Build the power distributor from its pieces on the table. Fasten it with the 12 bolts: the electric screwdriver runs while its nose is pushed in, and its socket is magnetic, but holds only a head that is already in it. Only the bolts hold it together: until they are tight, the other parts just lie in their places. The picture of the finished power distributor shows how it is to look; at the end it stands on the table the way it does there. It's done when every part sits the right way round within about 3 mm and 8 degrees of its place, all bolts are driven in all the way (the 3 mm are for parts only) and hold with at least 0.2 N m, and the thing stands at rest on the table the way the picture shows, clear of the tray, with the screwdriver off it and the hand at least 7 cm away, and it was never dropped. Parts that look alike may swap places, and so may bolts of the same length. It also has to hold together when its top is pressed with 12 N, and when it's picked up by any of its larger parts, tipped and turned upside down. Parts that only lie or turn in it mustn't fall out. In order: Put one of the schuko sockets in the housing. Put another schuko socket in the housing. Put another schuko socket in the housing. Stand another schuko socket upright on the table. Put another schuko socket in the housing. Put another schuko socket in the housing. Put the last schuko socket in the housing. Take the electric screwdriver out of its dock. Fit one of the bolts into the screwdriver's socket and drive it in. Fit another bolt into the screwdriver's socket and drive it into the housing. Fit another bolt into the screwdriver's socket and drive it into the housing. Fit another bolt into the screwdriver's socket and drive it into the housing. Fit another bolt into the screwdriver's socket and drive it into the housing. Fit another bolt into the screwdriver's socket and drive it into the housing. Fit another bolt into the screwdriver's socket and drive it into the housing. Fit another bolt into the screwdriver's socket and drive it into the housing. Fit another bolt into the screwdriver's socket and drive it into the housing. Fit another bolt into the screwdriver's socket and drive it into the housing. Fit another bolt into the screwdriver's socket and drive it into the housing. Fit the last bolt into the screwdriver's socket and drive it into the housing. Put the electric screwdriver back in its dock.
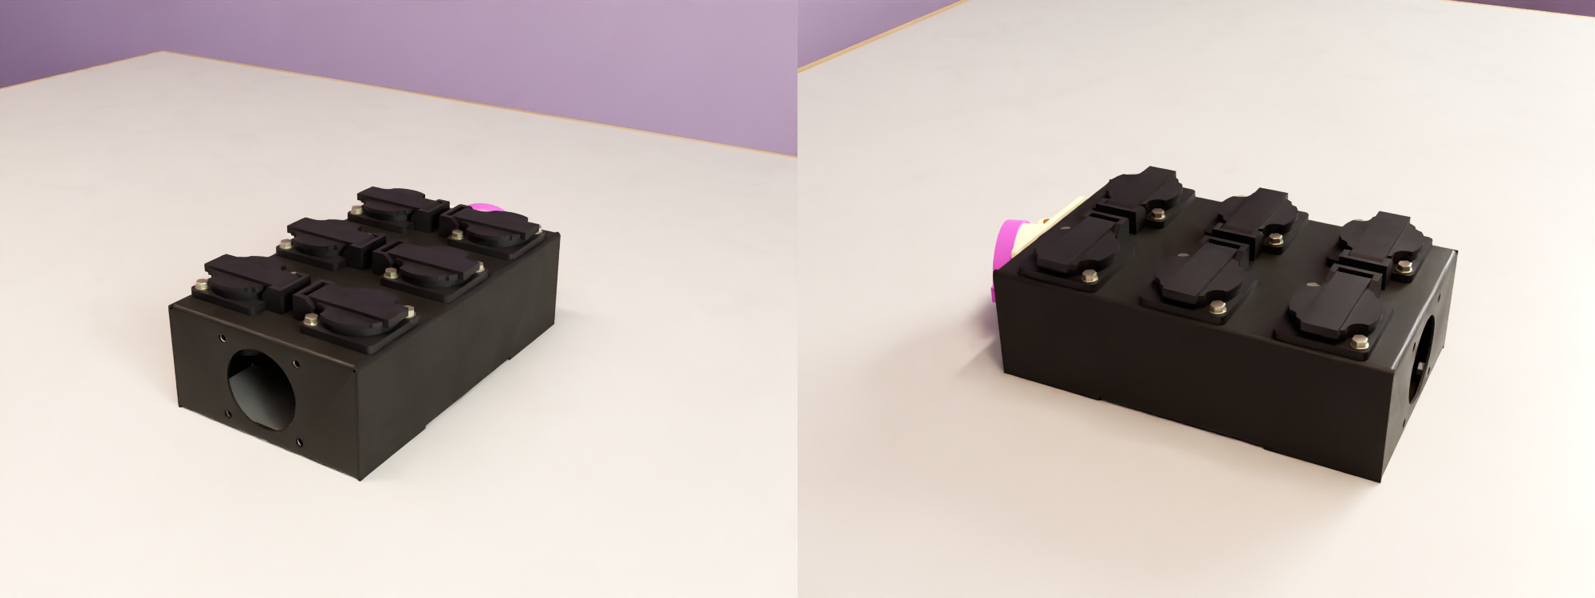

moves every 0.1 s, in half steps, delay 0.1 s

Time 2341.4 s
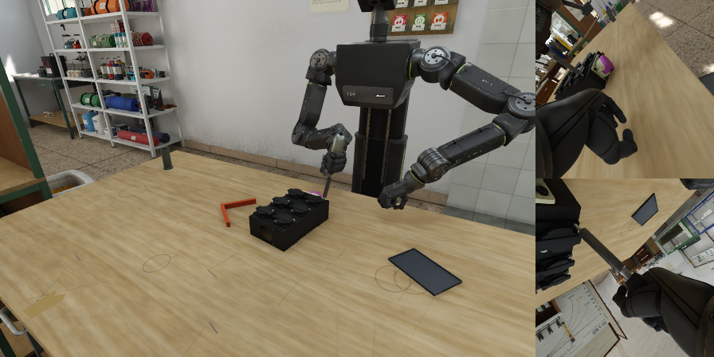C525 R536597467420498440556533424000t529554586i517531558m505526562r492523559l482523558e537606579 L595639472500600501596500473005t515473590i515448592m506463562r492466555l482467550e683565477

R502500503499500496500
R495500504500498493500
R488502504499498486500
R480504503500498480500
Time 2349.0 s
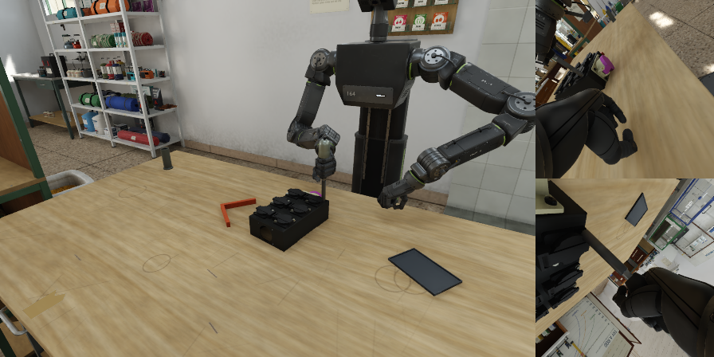C525 R530602466423516438564521426000t529554586i517530558m505526562r493523559l482523558e532604580 L595639472500600501596500473005t515473590i515448592m506463562r492466555l482467550e683565477

hold
hold
hold
hold
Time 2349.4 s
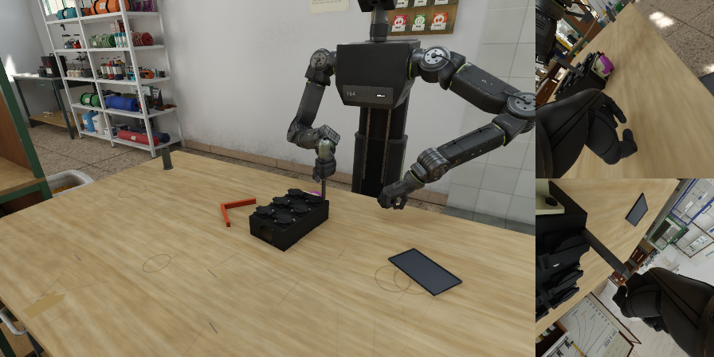C525 R530602466423516438564521426000t529554586i517530558m505526562r493523559l482523558e532604580 L595639472500600501596500473005t515473590i515448592m506463562r492466555l482467550e683565477

hold
hold
hold
hold
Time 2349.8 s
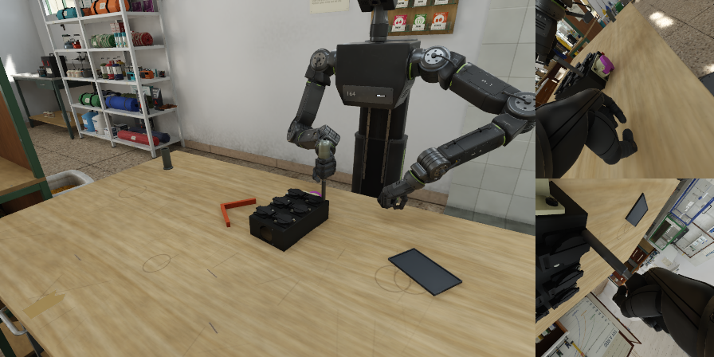C525 R530602466423516438564521426000t529554586i517530558m505526562r493523559l482523558e532605580 L595639472500600501596500473005t515473590i515448592m506463562r492466555l482467550e683565477

hold
hold
hold
R500502503
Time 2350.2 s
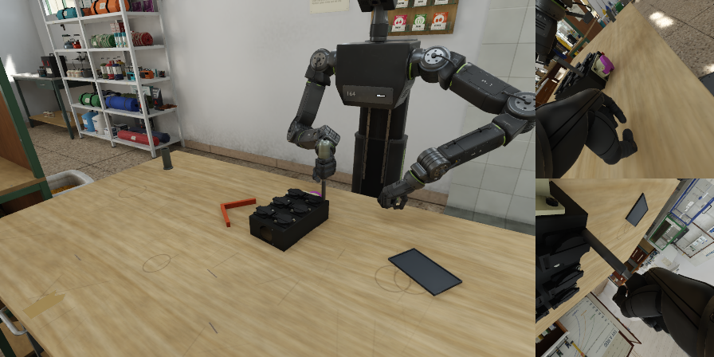C525 R530602466423516438564521426000t529554586i517530558m505526562r493523559l482523558e532605580 L595639472500600501596500473005t515473590i515448592m506463562r492466555l482467550e683565477

R501496504
R500494503
R502492503
Ri500507489
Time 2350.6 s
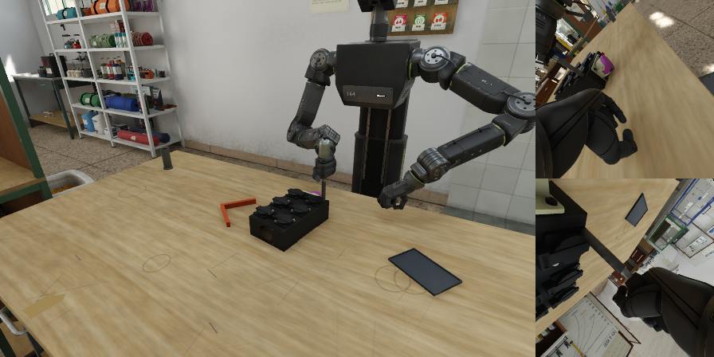C525 R530602466423516438564521426000t529554586i517531558m505526562r493523559l482523558e532604580 L595639472500600501596500473005t515473590i515448592m506463562r492466555l482467550e683565477

hold
hold
hold
hold
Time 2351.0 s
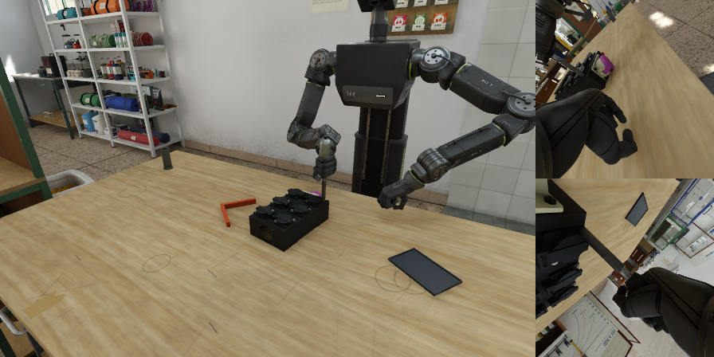C525 R530601466423515438564521426000t529554586i517531558m505526562r493523559l482523558e532605580 L595639472500600501596500473005t515473590i515448592m506463562r492466555l482467550e683565477

hold
hold
hold
hold
hold
hold
hold
hold
hold
hold
hold
hold
Ri501507489
hold
hold
hold
hold
hold
hold
hold
hold
hold
hold
hold
hold
hold
hold
hold
hold
Ri500507489
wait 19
Ri501507488
hold
hold
hold
hold
hold
hold
Rm499513487
hold
hold
hold
hold
Ri500507488
hold
hold
hold
hold
hold
hold
hold
Rm500513487
hold
hold
hold
hold
hold
hold
hold
hold
hold
hold
Ri501507489
hold
Rr498514485
hold
hold
Rm500513488
hold
Ri500507489
hold
hold
Rr499514486
hold
hold
hold
hold
Rr498514486
Rm499513487
hold
hold
hold
hold
hold
hold
hold
hold
hold
hold
R500494503 L501484502
R500490503 L502462503
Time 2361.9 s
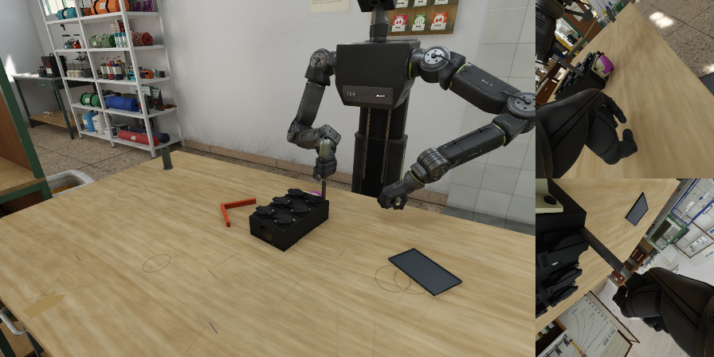C525 R530601466423514438564521426000t529554586i517531558m504526562r493523559l482523558e532605580 L595639472500600501596500473005t515473590i515448592m506463562r492466555l482467550e683565477

R500476503 L502430503
R501460504l500512478 L502404506
R502444506 L499400506
R502432509 L498416504
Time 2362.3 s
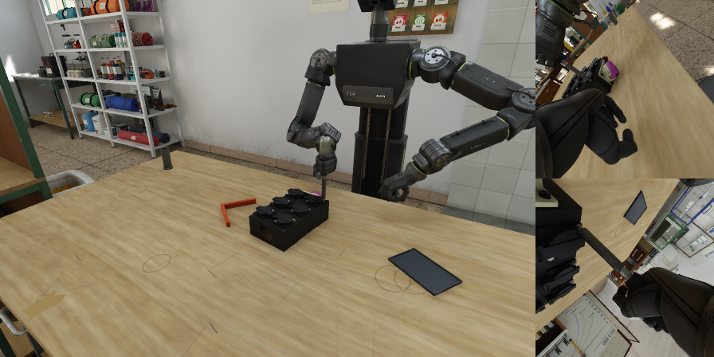C525 R530596467423514438564521426000t529554586i517531558m504526562r493523559l483523558e531604579 L595625472500600500596500473005t515473590i515448592m506463562r492466555l482467550e686558477

R501430512 L500444503
R501434514
R501452512 L500488503
Ri501507489
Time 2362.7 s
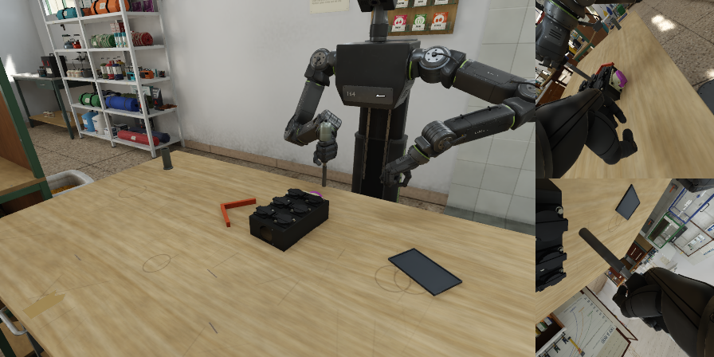C525 R531587468423514438564521426000t529554586i517531558m504526562r493523559l483523558e528602576 L595618472500600501596500473005t515473590i515448592m506463562r492466555l482467550e687556476

R501488504l499511479
hold
Rl498511479
Rr498514486
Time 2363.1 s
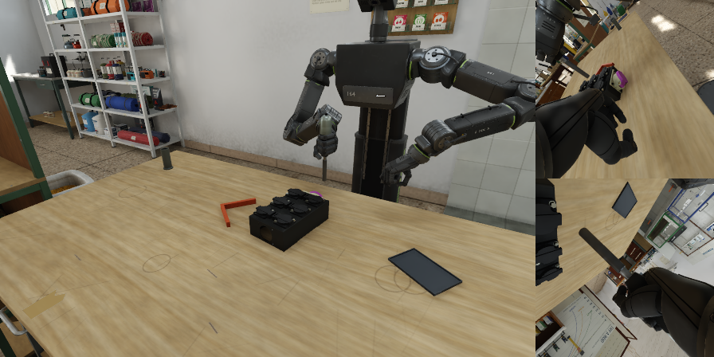C525 R531584468423514438564521426000t529554586i517531558m505526562r493523559l482523558e528601576 L595618472500600501596500473005t515473590i515448592m506463562r492466555l482467550e687556476

hold
hold
hold
hold
hold
hold
hold
Rm500513488
hold
hold
hold
hold
hold
Ri500507488m500513487
hold
Rl499512479
hold
hold
hold
hold
hold
Rm499513487
hold
hold
hold
hold
hold
hold
hold
hold
hold
hold
Rr498514487
hold
hold
hold
hold
hold
hold
hold
Rr499514486
Rm500513488
hold
hold
hold
hold
Rr498514486
hold
hold
hold
Rm499513487
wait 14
Rm500513487r498514486
hold
hold
hold
hold
hold
hold
hold
Ri501507489
hold
hold
hold
hold
hold
hold
hold
Rl499511479
hold
B500495500
B499486500
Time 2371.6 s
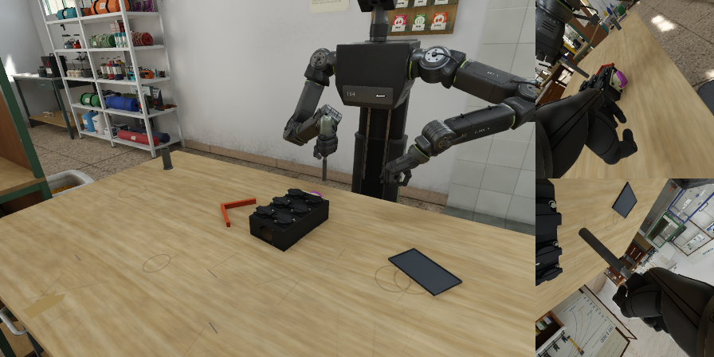C525 R531584468423514438564521426000t529554586i517531558m505527562r493523559l482523558e527601576 L595618472500600501596500473005t515473590i515448592m506463562r492466555l482467550e687556477

B498476500
B497467500
B497459500
B497451501
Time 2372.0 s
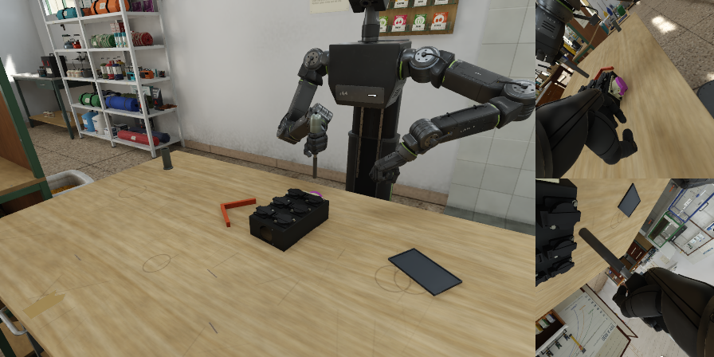C525 R520584477423514438564521426000t529554586i517531558m505527562r493523559l482523558e517601585 L585618481500600501596500473005t515473590i515448592m506463562r492466555l482467550e677556485

Ri500507488 B496445501
B496439500
B496435500
B495432501
